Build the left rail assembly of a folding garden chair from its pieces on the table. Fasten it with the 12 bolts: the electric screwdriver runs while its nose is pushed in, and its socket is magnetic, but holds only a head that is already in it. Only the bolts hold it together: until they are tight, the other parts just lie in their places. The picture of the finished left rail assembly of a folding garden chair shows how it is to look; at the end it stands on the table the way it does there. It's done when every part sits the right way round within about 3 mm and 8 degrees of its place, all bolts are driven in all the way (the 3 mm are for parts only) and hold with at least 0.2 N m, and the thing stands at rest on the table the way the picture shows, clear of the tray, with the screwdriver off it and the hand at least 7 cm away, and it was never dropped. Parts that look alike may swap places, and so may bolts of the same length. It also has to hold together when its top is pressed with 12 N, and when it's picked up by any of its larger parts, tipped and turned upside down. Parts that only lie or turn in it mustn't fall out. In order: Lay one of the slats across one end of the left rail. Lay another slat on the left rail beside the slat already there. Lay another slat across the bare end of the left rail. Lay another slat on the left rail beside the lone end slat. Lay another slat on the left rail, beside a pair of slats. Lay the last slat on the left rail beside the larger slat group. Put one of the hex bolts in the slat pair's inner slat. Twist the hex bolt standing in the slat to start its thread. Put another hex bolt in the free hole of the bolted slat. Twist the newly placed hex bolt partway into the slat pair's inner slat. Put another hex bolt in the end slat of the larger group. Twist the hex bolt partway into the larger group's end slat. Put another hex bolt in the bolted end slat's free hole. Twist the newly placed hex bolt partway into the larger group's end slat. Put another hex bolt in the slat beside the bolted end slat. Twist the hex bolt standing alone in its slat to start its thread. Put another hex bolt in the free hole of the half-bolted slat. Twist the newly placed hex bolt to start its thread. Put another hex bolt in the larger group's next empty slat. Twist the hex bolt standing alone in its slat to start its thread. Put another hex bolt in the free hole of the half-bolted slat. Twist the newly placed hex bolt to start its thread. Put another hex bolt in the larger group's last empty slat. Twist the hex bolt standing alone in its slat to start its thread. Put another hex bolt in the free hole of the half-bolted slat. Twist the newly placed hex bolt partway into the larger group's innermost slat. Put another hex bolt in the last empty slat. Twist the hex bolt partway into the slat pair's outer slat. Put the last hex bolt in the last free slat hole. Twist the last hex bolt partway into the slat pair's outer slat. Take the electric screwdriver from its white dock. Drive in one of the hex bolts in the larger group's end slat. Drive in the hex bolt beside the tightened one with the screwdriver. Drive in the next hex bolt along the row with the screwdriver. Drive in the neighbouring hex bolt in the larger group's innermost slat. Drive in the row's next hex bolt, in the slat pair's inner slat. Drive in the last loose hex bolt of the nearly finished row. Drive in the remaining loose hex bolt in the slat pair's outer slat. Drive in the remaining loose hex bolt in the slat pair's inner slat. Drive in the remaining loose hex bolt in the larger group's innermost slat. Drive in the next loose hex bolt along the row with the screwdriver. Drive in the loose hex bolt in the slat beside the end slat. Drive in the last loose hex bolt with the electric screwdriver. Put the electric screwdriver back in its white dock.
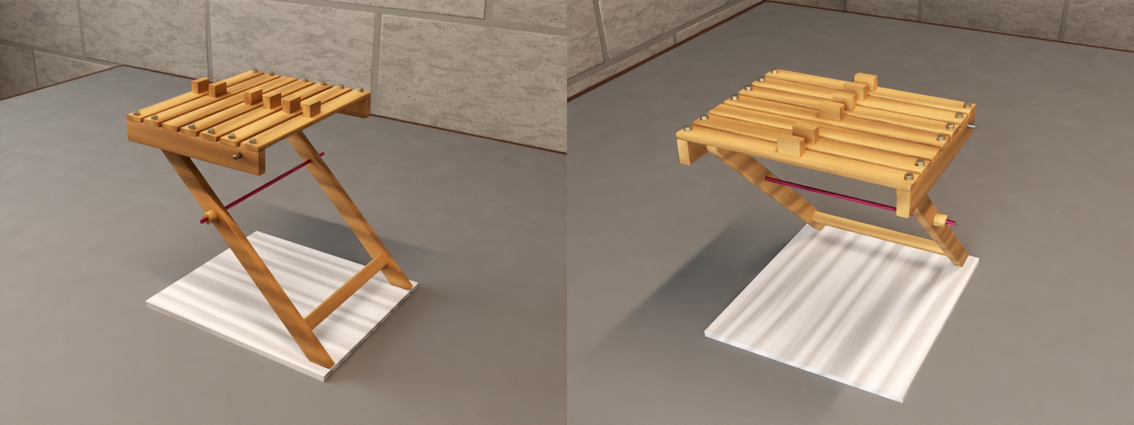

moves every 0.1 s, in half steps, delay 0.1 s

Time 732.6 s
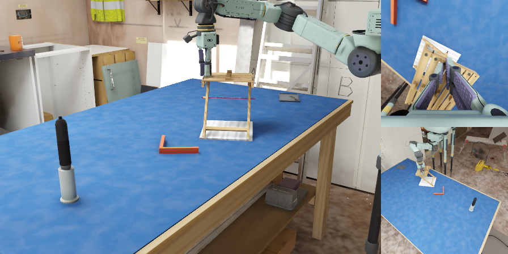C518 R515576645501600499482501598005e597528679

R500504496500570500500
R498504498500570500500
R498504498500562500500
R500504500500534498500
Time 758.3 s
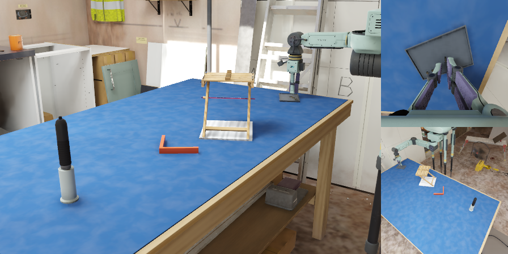C518 R626622760500600500550500586011e695557702

hold
R498500500
hold
hold
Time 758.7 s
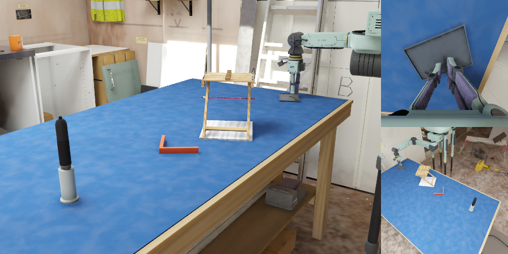C518 R626622760500600500550500586011e695557702

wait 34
R496504502500498500500
R492510504500496500500
R488514506500496500500
R486516506500496500500
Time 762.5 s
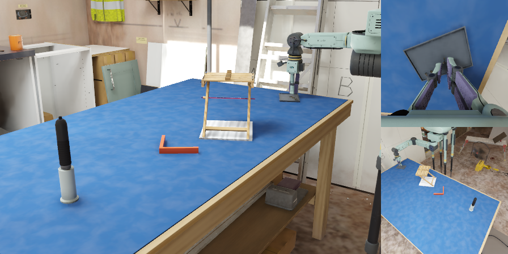C518 R626623761500600500549500587011e694557702

R490516504500496500500
R498516500
R500512500
R500508500
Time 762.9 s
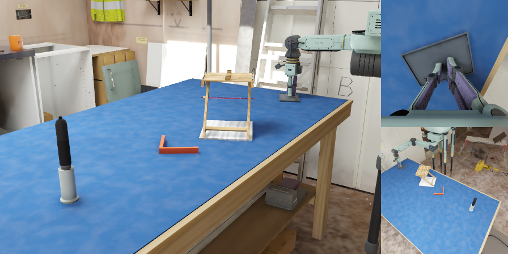C518 R624626761500600500547500588011e692559703

R500506500
hold
R500502500
R500504500500500500494
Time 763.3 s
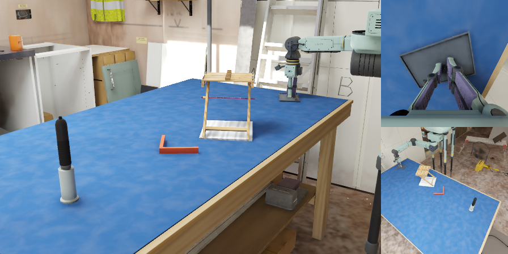C518 R624627761500600500547500588011e692560703

R500504500500500500494
R500504500500500500494
hold
R500502500
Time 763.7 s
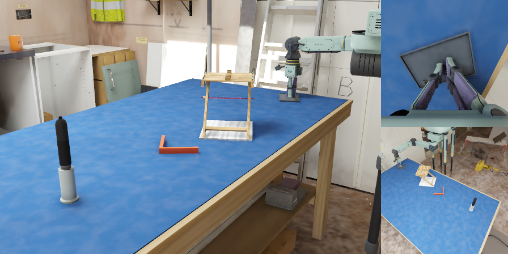C518 R624628761500600500547500588007e692560703

hold
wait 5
Re498478500
hold
hold
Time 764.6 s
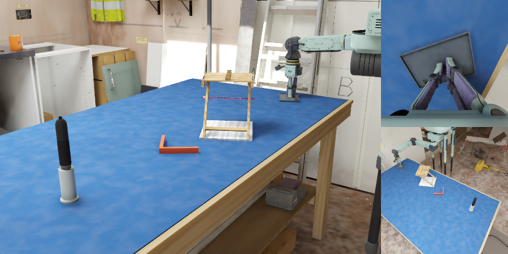C518 R624628761500600500547500588007e692558703

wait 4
R500498500
R498492500
R498484498
R494476492
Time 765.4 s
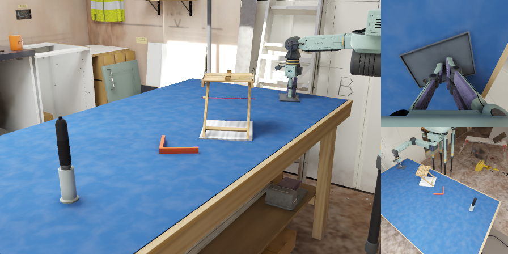C518 R624627761500600500547500588007e692557703

R486468480498498500500
R476462462498496500500
R466456444498496500500
R460452434498494500500
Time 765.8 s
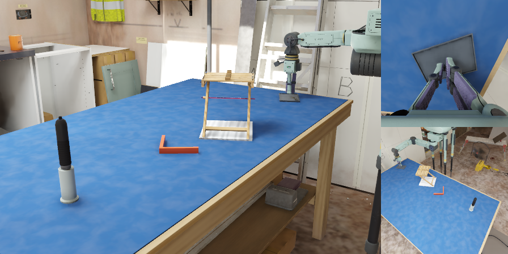C518 R620620756500600500545500589007e693552703

R452452428498494500500
R448454426500494500500
R448450424500492500500
R450448426498492500500
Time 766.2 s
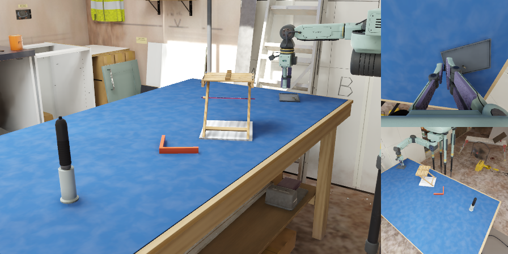C518 R609609740500600500541500591007e691545702

R450452426498494500500
R446454424498494500500
R446454422498492500500
R448452422498492500500
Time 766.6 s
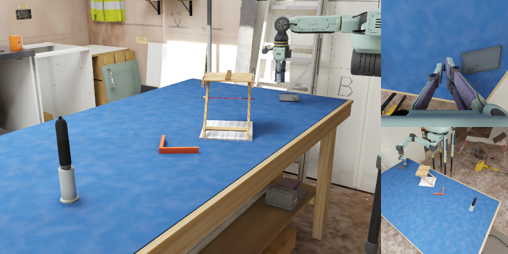C518 R598599724501600499537500593007e685538703

R450452422500492500500
R448454422500494500500
R446456422498494500500
R448460426498492500500
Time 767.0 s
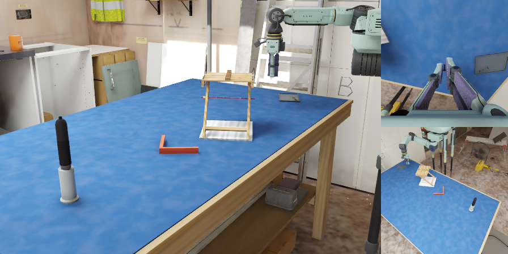C518 R588589708501600500532500595007e676531703

R446458426498492502500
R448456426500494502500e440502510
R450458424500494500500
R450462422498492500500e432492502
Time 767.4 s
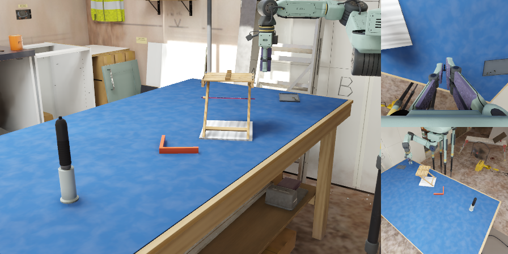C518 R578581694500600500527500596007e667529704

R450462424498492500500
R448466422498492500500
R446470416500492500500e420490490
R446480416500494500500e414510494
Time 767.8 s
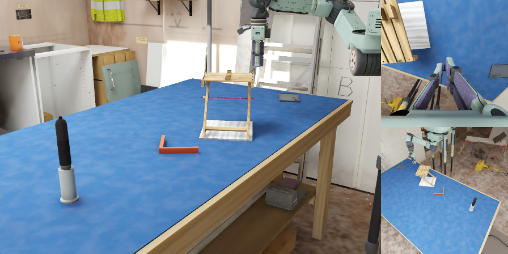C518 R565572676501600499521501598007e648525702

R442490414500494500500
R442498418500492502500
R448500430500492502500
R462500450
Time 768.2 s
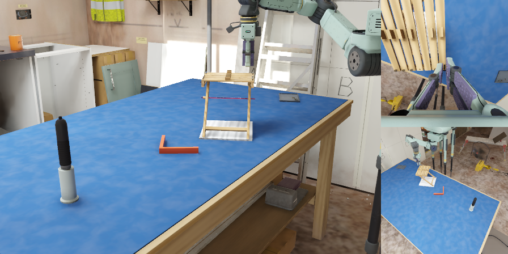C518 R553570658501600500516500599007e631524698

R474500464498498500500
R486500478
R494500490
R498500500500498502500
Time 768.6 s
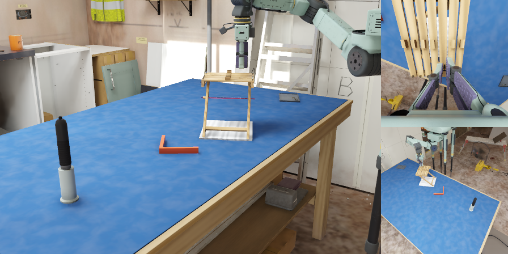C518 R548570652501600499514501599007e625524696

hold
R500500500
hold
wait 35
R500504502
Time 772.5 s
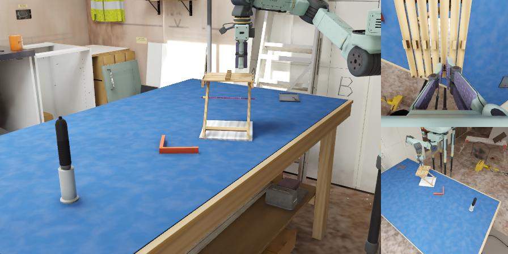C518 R548570651500600499513501599007e626524696

R500508506
R500516508500498500500
R500518508500496500500
R500520508
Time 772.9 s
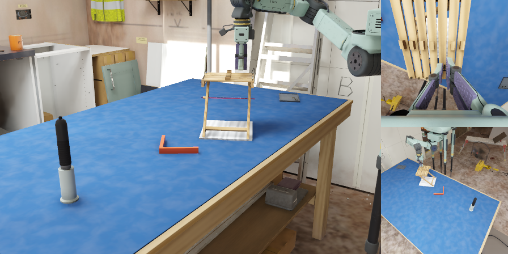C518 R548572653500600499513501599007e626525697

R500518506500498500500
R500514504
R500508500
R502506500
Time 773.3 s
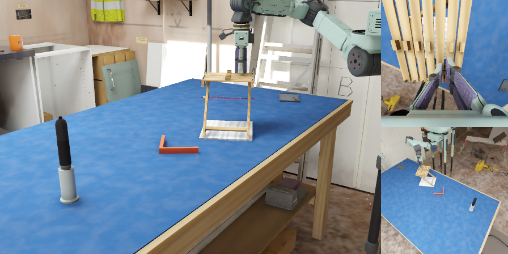C518 R548576654500600499511501599007e626527698

hold
R500502500
R498500500500500500506
hold
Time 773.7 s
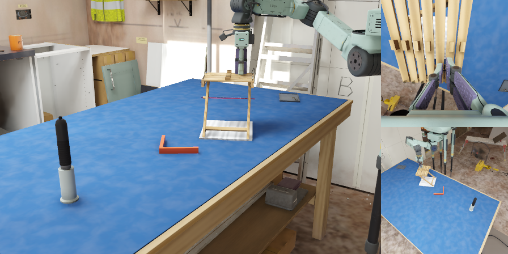C518 R548576654500600499511501599009e626527698

R500500500
hold
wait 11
R500498500
R500496500
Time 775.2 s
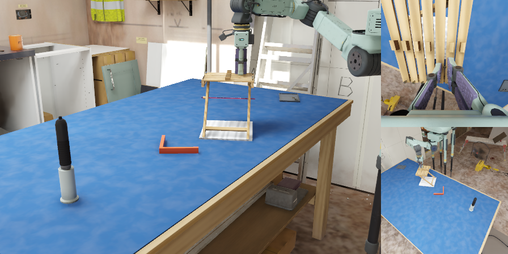C518 R548576654500600499511501599013e626527698

R500492500500498500500
R500490500500490500500
R500490500500478500500
R502494502500462500500
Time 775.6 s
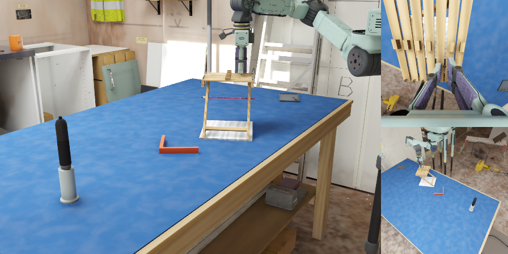C518 R548575654500600499506501600013e626527698

R502498504500446500500
R502500504500432500500
R502500502500424500500
R502500502502420500500
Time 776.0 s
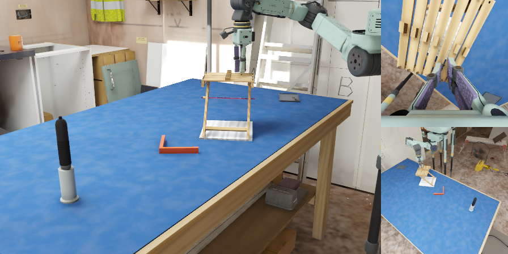C518 R549574654500600499465501594013e625532699

R502500504502420500500
R502500504500422498500e498510502
R504500504500422498500e502498500
R504500504502426500500
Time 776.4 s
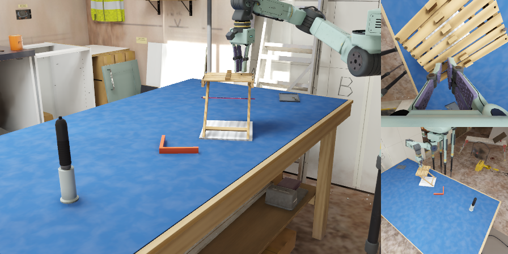C518 R549574655501600500419501559013e624534700

R502500502500434500500
R500502500500450500500e498506502
R500500500500468500500e508484496
R502498500500482500500e510476496
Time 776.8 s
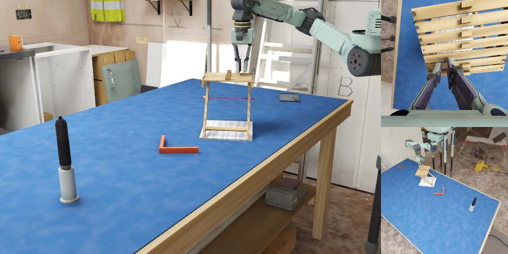C518 R549574655501600500403501523013e624536700

hold
R500500502500498500500
hold
R500500500
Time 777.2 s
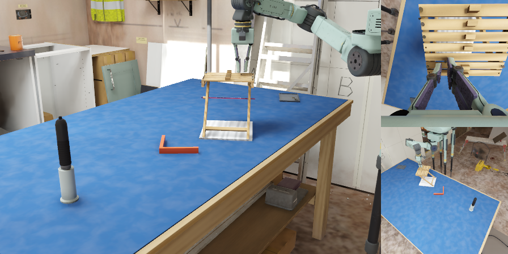C518 R550574656501600501401501514013e625533700

hold
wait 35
R498504500
R498506500500502502500
R496510500
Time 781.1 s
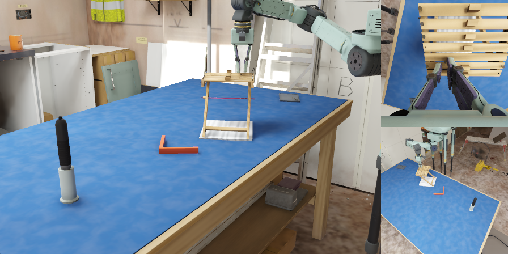C518 R549575656500600501401500515013e625533700

R498510500
R498508500
R500506500
R500504500
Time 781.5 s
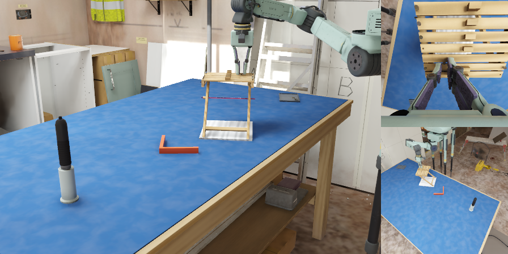C518 R549576655500600501401500515013e625534700

R500504500
R500504500
R500504500
hold
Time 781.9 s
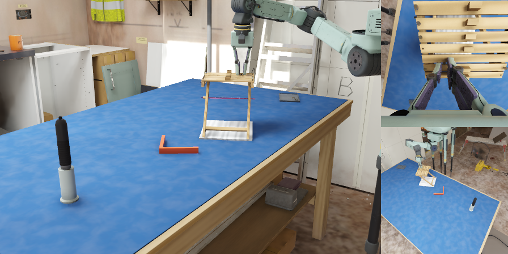C518 R549577656500600501401500515013e625534700

hold
hold
hold
hold
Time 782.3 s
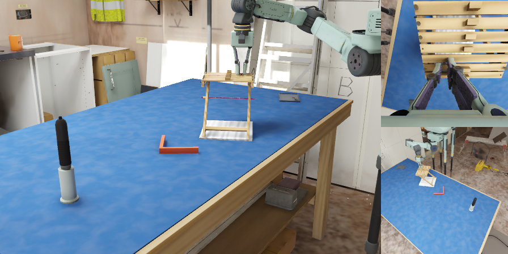C518 R549577656500600500401500515013e625534700

hold
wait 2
R500504500500500500488
hold
hold
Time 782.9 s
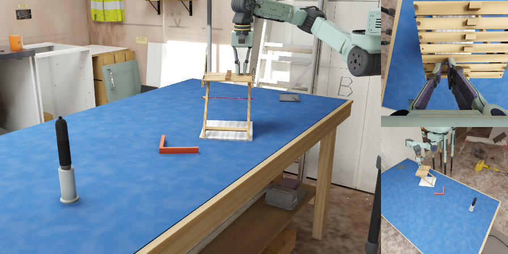C518 R549577656499600500401499515009e625535701

hold
hold
hold
hold
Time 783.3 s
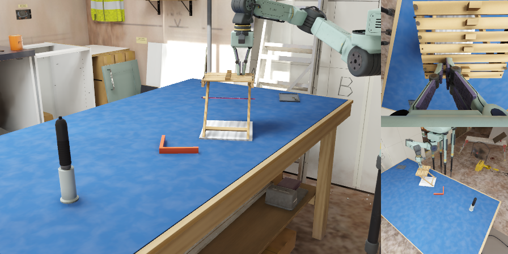C518 R549577656499600500401499515005e625535701

hold
hold
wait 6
R502498500
R500492500
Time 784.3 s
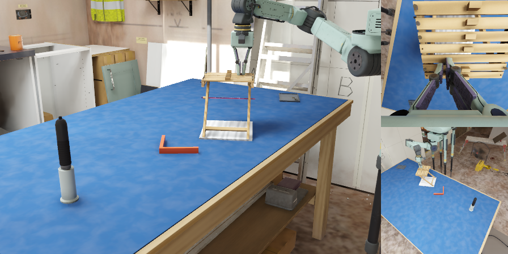C518 R549577656499600500401499515005e625534701

R500486500
R500486500
R500486500
R500486500
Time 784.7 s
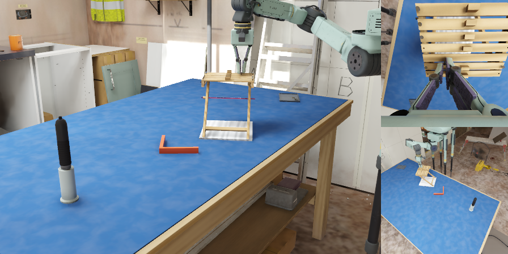C518 R549575656500600501401500515005e625533700

R504482496500496500500
R508480492500490500500
R512484486502482498500
R516492482502476498500
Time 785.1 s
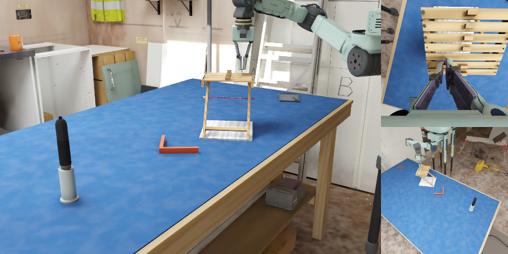C518 R550571654500600501401499510005e625532699

R520498478502472500500
R522500476500468500500
R522500476500468498500
R520502476502470498500
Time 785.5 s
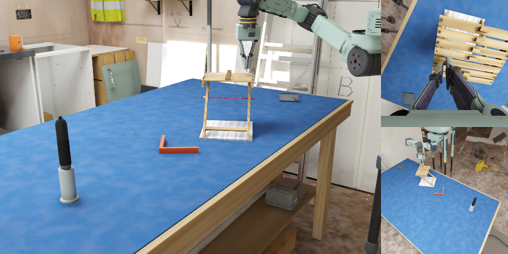C518 R554570650500600502401500489005e625533700

R516504482502476498500
R512506486500484500500
R508506494500492500500
R504504498500496500500
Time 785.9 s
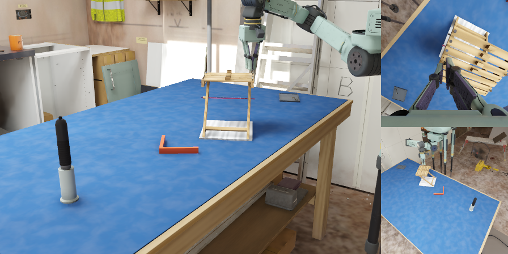C518 R558571646500600503404500474005e625534700

R500502500
hold
hold
hold
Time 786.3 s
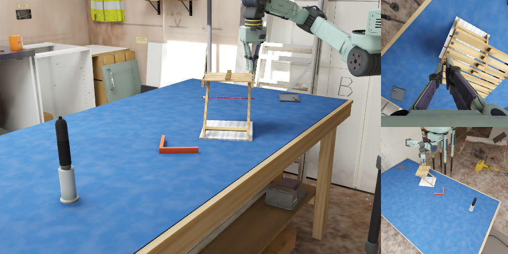C518 R558571646500600503404501473005e625534700

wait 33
R500504498
R502506498500500498500
R502508498
R502508498
R500506498
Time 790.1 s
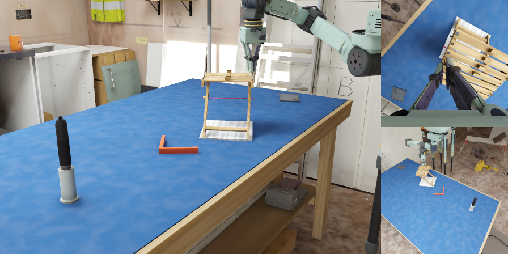C518 R558573646501600503404501473005e624535700

R500504498
R500504500
R500506500
hold
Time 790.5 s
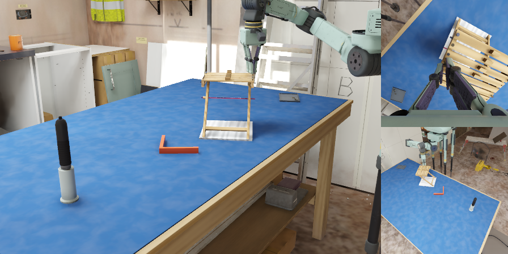C518 R558574645501600503404501473005e624535700

R500504500
R500504500
R500506500
R500506500
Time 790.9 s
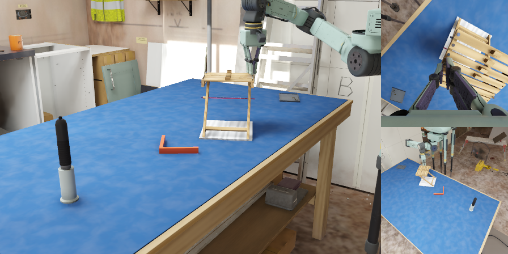C518 R558575645501600503404501473005e624535701

hold
R500502500
R500502500
hold
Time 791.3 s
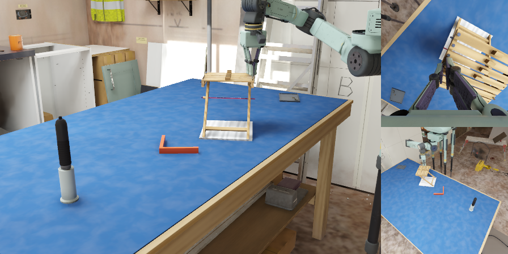C518 R558575645501600503404501473005e624536701

R500502500
hold
hold
hold
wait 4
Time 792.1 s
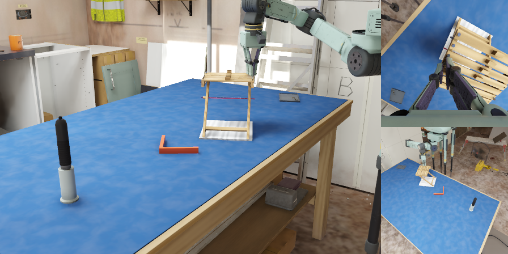C518 R558576645501600503404501473005e624536701

R498502502
hold
R500502502
R502502502
R502502500
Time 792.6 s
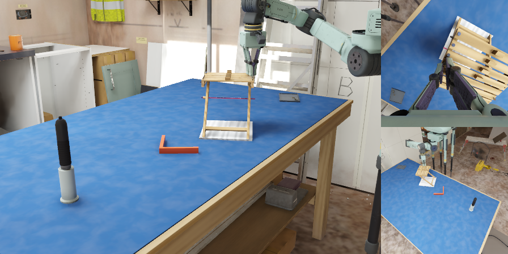C518 R558576646501600502404501473005e625536701

R502502498
R502504496
R500504496
R498504496
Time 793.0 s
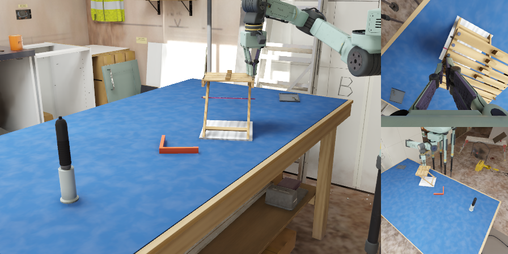C518 R558576646500600503404501473005e624536701

R496502498
R498502500
R498504502
R500504502
